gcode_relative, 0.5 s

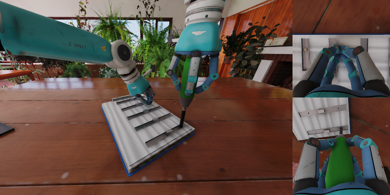R 327 -224 141, 1 -1 -100, -71 -71 0, 26, tips 0 -20 122, 20 0 122, 0 19 122, -21 0 122. L 495 -195 30, 7 -52 -85, -62 -69 37, 0, tips 0 5 122, 4 0 124, 0 -5 124, -4 0 124. Base. Head -24 25. Camera 161 -37 221, 83 -36 -42, -40 -92 0

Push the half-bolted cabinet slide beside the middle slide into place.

T1 G91 G1 X0.0 Y0.0 Z0.0 A0.0 B0.0 C0.0 S11.5
T1 M100 (ring) 0.0 0.0 1.0
T2 G91 G1 X-3.2 Y-0.3 Z17.2
